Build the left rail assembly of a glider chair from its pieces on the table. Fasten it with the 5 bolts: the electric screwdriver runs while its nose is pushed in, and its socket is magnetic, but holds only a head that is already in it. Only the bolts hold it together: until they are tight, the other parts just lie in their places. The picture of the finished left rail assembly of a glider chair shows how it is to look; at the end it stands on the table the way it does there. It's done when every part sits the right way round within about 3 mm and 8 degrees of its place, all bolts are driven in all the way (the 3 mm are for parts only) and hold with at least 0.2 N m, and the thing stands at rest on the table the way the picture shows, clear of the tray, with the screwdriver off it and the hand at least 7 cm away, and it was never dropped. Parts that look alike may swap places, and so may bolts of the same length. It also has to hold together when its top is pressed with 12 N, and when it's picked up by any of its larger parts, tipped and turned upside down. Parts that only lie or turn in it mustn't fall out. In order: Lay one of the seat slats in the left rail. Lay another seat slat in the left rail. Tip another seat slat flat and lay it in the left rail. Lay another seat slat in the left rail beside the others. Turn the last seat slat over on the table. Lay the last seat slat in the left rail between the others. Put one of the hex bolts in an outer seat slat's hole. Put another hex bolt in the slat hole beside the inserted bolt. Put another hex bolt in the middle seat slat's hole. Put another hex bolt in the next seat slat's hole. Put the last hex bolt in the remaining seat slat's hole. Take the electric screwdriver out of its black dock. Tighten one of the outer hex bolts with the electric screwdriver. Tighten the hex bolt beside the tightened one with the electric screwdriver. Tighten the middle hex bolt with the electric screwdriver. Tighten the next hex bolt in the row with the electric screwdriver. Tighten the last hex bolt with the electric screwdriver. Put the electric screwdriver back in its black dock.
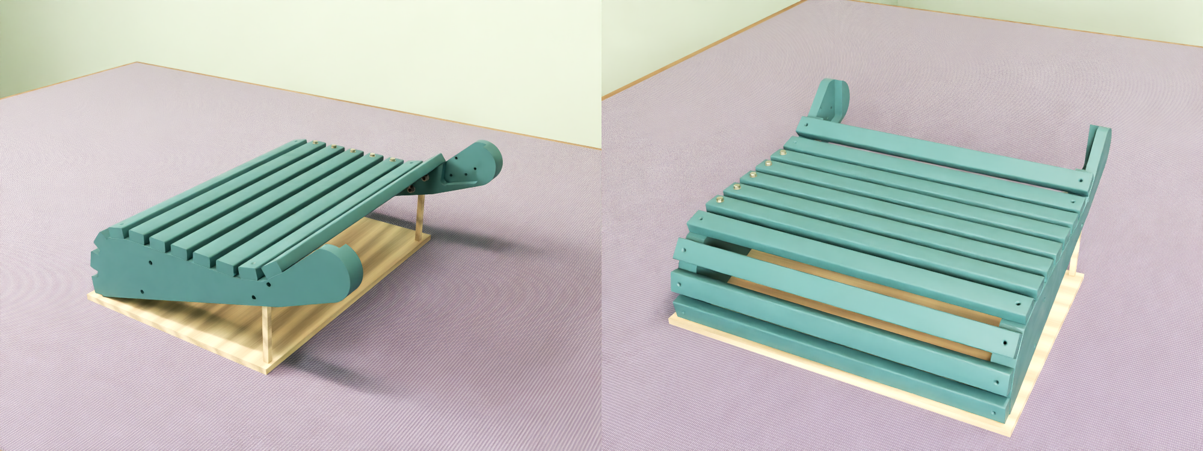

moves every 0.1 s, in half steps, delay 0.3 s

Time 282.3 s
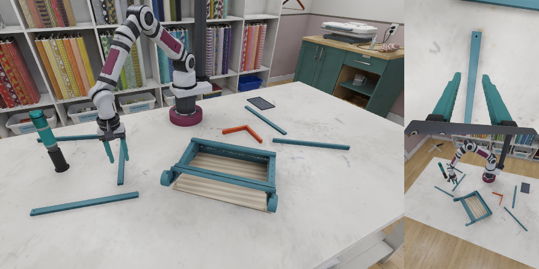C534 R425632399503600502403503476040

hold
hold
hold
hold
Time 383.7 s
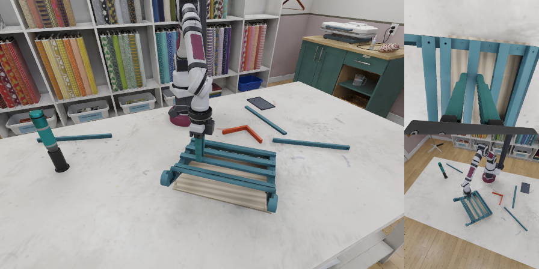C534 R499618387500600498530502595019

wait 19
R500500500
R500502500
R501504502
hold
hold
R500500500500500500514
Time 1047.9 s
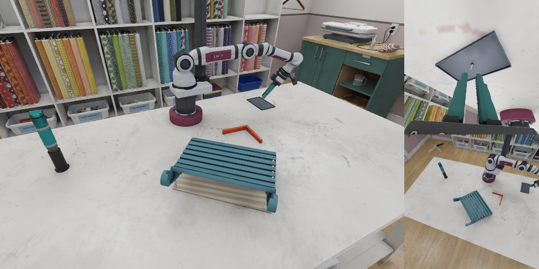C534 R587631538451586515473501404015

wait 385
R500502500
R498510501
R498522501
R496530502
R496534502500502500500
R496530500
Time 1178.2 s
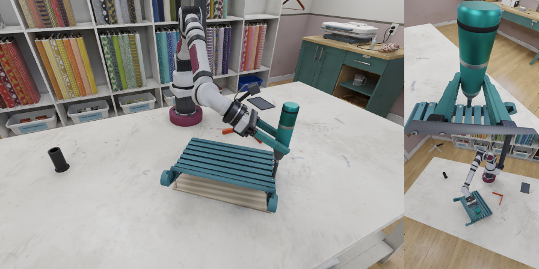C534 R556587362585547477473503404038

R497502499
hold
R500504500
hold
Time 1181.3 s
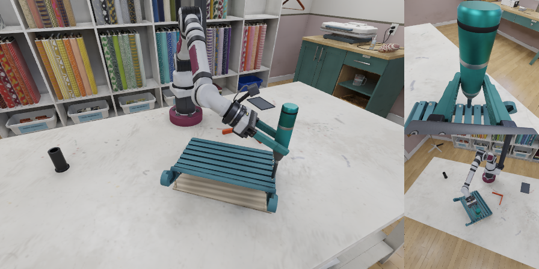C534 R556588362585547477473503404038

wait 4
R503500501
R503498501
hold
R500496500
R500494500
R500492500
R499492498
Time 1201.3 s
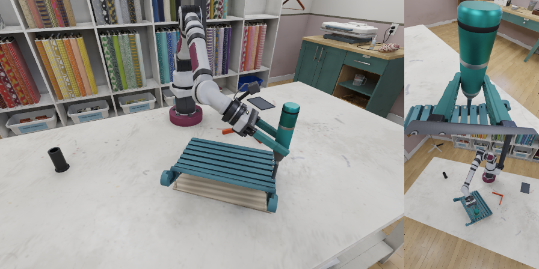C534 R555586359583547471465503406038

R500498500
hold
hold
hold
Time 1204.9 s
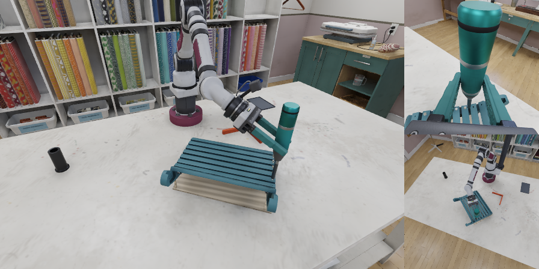C534 R555586359579547460453503412038

R502504504
R500502500
R500502500
R498502501
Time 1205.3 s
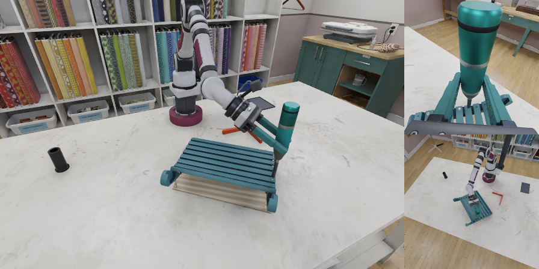C534 R556587361579547460453503412038

R500502500
R500502500
hold
hold
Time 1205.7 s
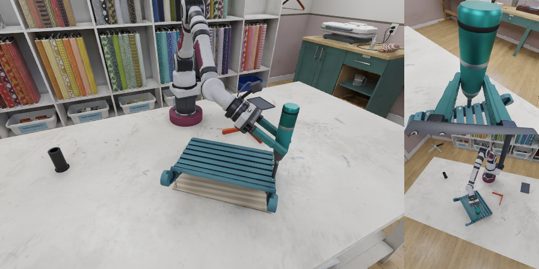C534 R556587361579547460453503412038

R500504500
hold
hold
hold
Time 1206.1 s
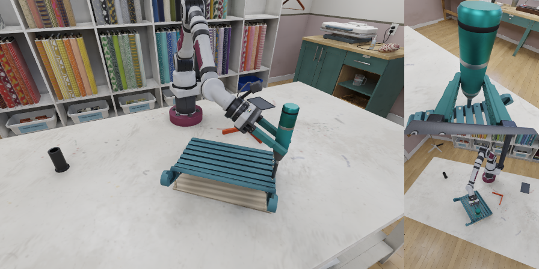C534 R556587361579547460453503412038

hold
hold
hold
hold
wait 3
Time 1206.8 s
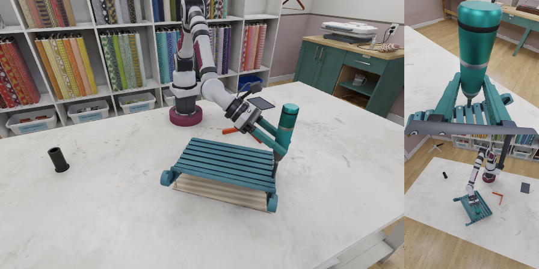C534 R556588361579547460453503412038

hold
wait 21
R500498500
R500496500
R502496499
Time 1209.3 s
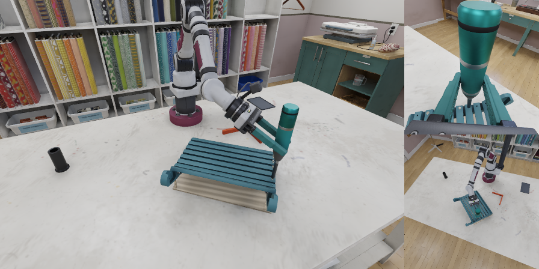C534 R556588361579547460453503412038

R502494499
R500492500
hold
R499496498
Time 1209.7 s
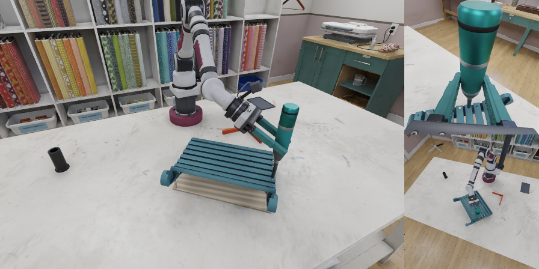C534 R556587361579547460453503412038

hold
hold
hold
R499498498
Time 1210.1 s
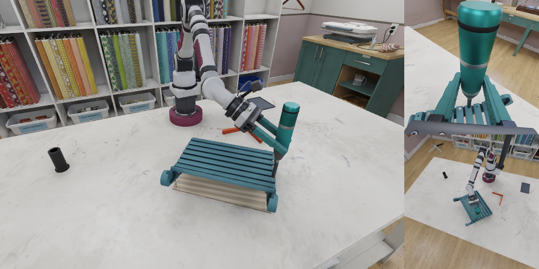C534 R556587361579547460453503412038

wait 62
R499496498
R497494495
R497494490
R496496488
R495496491
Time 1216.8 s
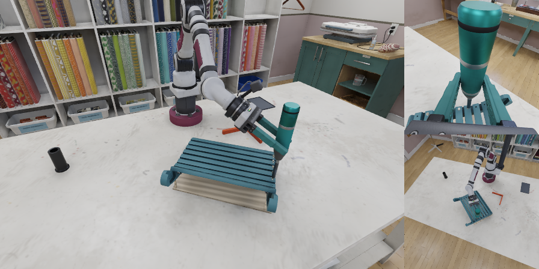C534 R556586360579547460453503412038

R498496496497502499500
hold
R500498500500500500500
hold
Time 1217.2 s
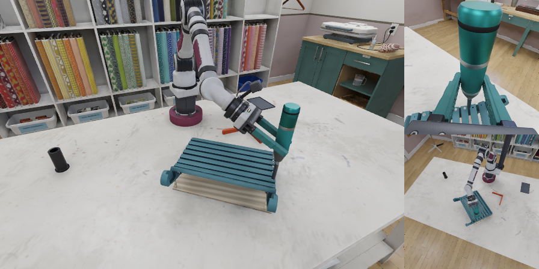C534 R555586358579547460453503412038

hold
hold
hold
hold
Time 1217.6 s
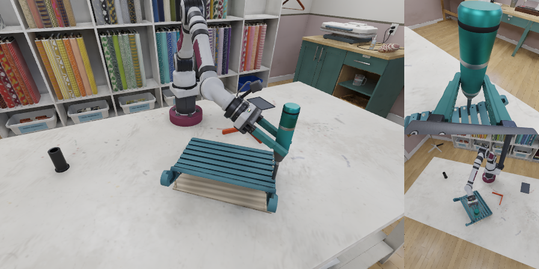C534 R555586358578547460453503412038

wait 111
R500498500500502500500
R500498500500504500500
R500498500500510500500
R497496499500516500500
R496498500500522500500
R497498499500524500500
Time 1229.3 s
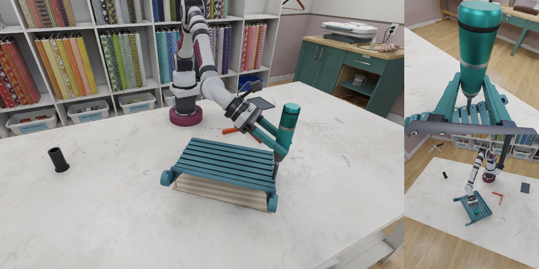C534 R555586358577547458451503413038

R497500499500520500500
R496500500500514500500
R498498501500508500500
R500498500500504500500
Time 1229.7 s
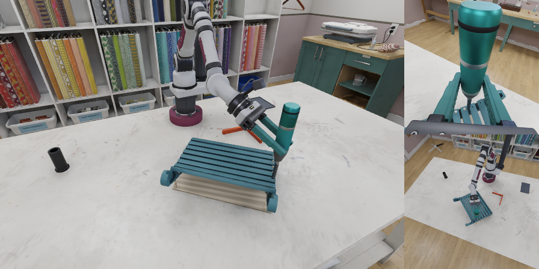C534 R554586358570547446437503422038

R500498500
hold
hold
hold
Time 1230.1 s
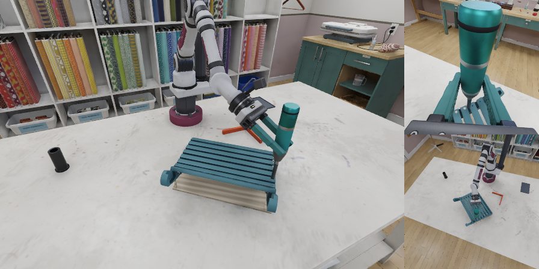C534 R554586358567547442433503426038

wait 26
R503498505
R506498511
R507502512
R506504511
R504502507
R501502502
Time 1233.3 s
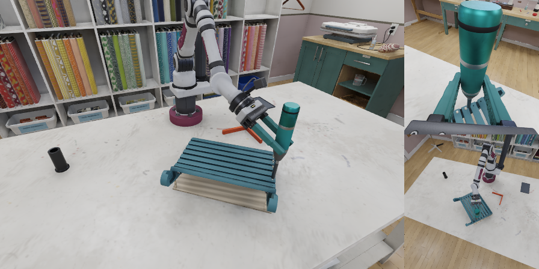C534 R555586359567547442433503426038

R500502500
R498502501
hold
R499502498
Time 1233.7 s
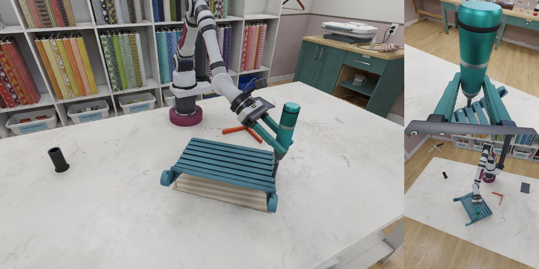C534 R556587360567547442433503426038

hold
R500504500
hold
R500504500
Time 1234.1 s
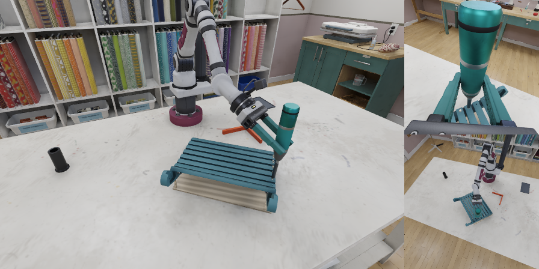C534 R555587360567547442433503426038

hold
hold
hold
hold
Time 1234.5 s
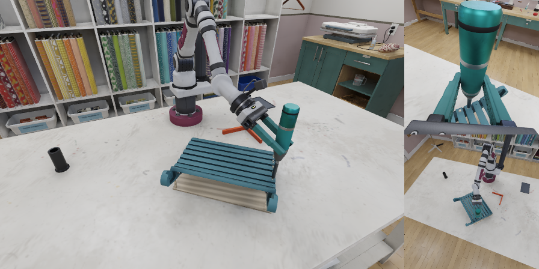C534 R555588360567547442433503426038

hold
hold
hold
hold
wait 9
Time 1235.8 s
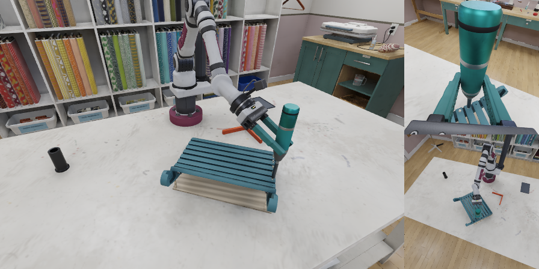C534 R555588360567547442433503426038

hold
hold
hold
hold
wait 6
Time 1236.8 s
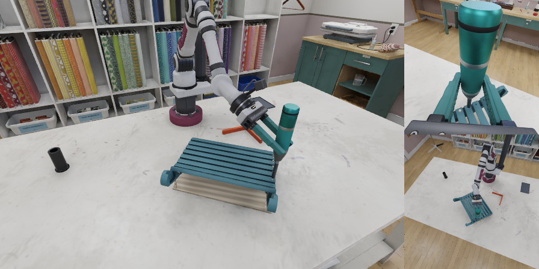C534 R555588360567547442433503426038

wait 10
R500500500
R501498502
R501498502
R500496500
R500494500
R500492500
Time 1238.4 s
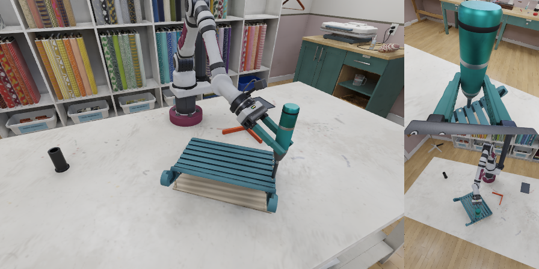C534 R555587360567547442433503426038

R499492498
hold
R499496498
hold
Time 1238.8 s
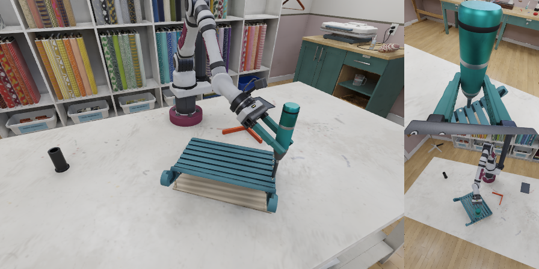C534 R555587361567547442433503426038

R501498497
hold
hold
hold
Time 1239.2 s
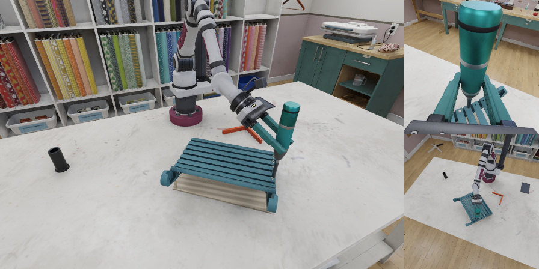C534 R555586360567547442433503426038

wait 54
R499498498
R497494495
R497494490
R496496488
R498498492
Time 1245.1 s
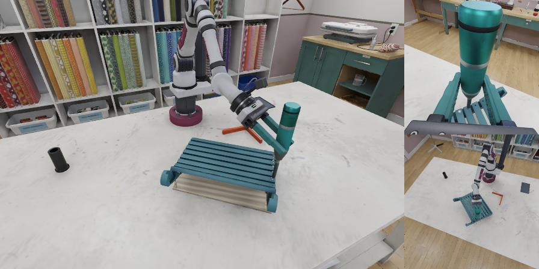C534 R555586359567547442433503425038

R498496496
hold
hold
hold
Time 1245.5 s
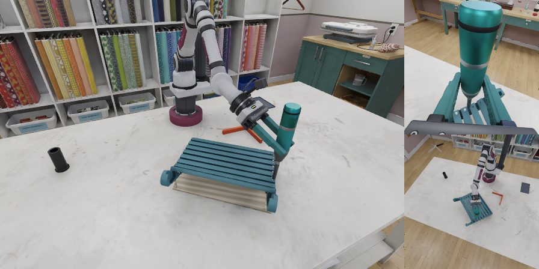C534 R555586357567547442433503425038

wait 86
R500498500500498500500
R502498499500494500500
R503498501499488498500
R504496503499482498500
R504496503500474500500
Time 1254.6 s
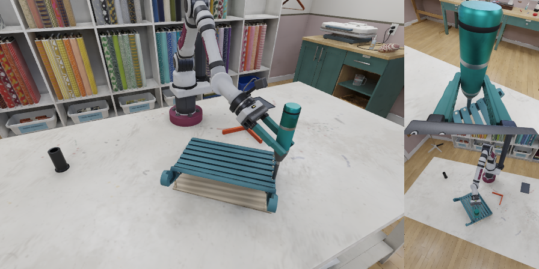C534 R555586357567547443434503425038

R505498504500470500500
R503500505500468500500
R503500505500466500500
R505500504500466500500
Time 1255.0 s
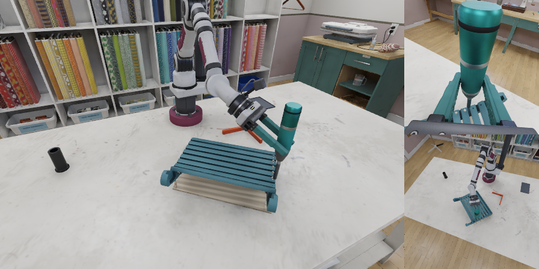C534 R556586358574547452445503417038

R502496504499466498500
R502496504499470498500
R502498504501474497500
R502500504500480500500
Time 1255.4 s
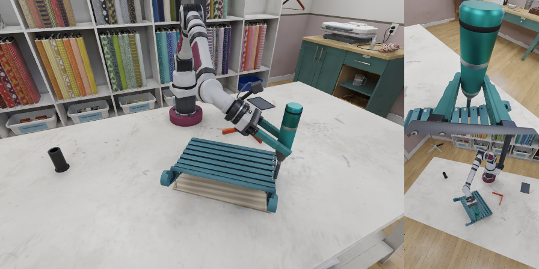C534 R557586359583548472467503406038

R501498502500486500500
hold
R500498500
hold
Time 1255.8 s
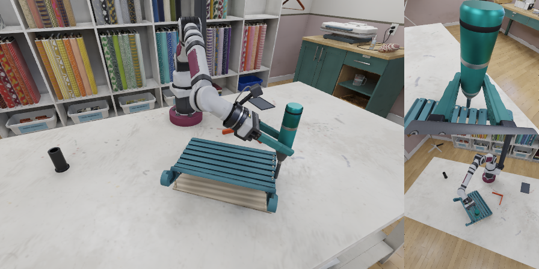C534 R557586360587547489486503401038

hold
hold
hold
hold
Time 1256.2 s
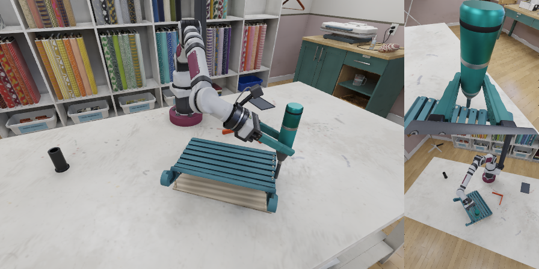C534 R557586360588547492489503401038

R500498500500498500500
hold
hold
hold
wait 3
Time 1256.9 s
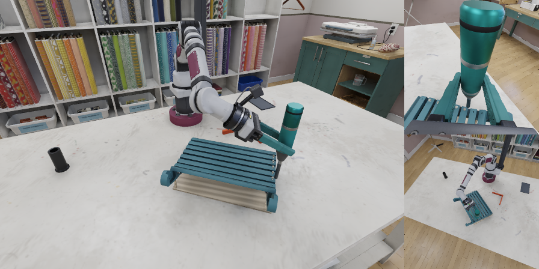C534 R558586360588547492490503401038

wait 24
R497498504
R496500509
R495500512
R495502512
R498504508
R499504503
R500504500
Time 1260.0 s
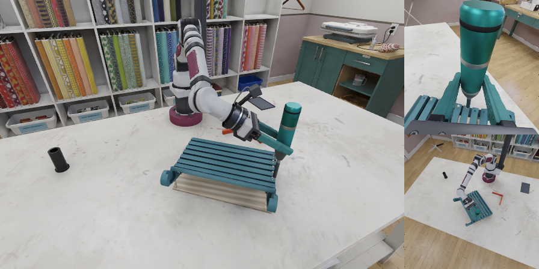C534 R557586362588547492490503401038

hold
R500502500
hold
R498504501
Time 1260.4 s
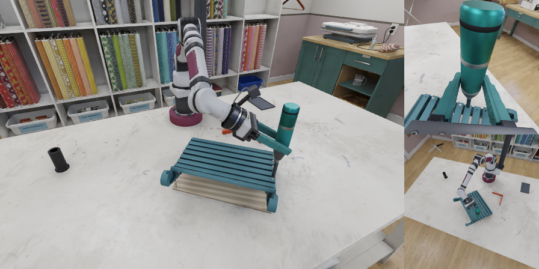C534 R557587363588547493490503401038

hold
hold
hold
R502504499
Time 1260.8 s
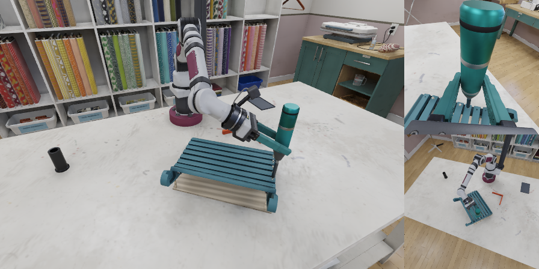C534 R556588363588547492490503401038

hold
hold
R501502502
hold
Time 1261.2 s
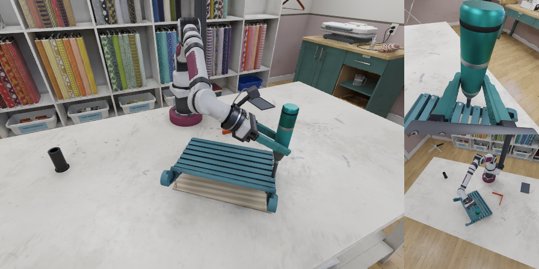C534 R556588363588547492490503401038

hold
hold
hold
hold
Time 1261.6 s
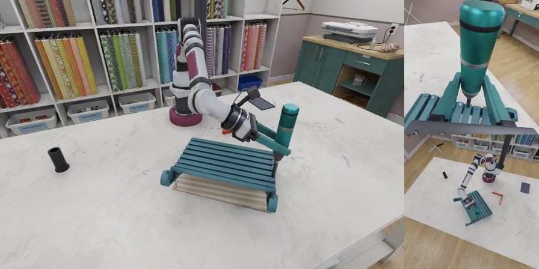C534 R556588363588547492490503401038

hold
hold
hold
hold
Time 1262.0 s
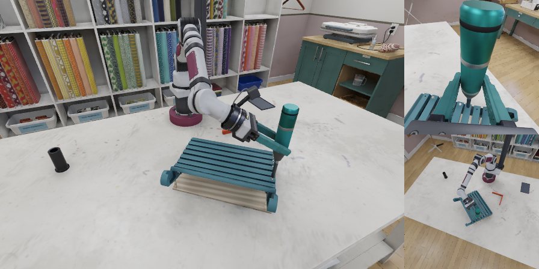C534 R556588363588547492490503401038

hold
hold
hold
hold
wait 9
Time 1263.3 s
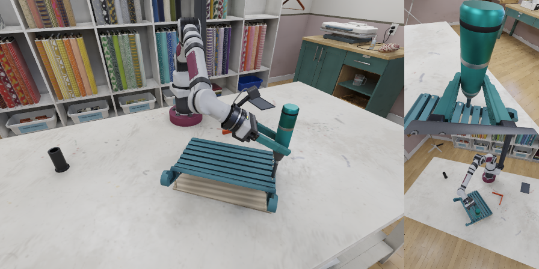C534 R556588363588547492490503401038

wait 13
R500500500
R500498500
R500496500
R500494500
R502492499
R500492500499500498500
